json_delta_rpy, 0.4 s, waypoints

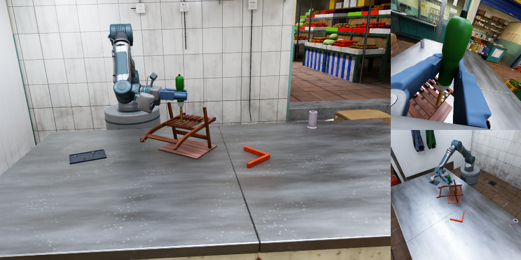R 670 328 257, 11 99 -8, 99 -11 -1, 25. Base. Camera 1924 324 534, -95 3 -32, 5 100 -3

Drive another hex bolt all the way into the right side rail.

{"arm": {"position": {"x": 0.0, "y": -0.9, "z": -0.8}, "rotation": {"roll": 0.0, "pitch": 0.1, "yaw": 0.0}, "grip": 0.00}}
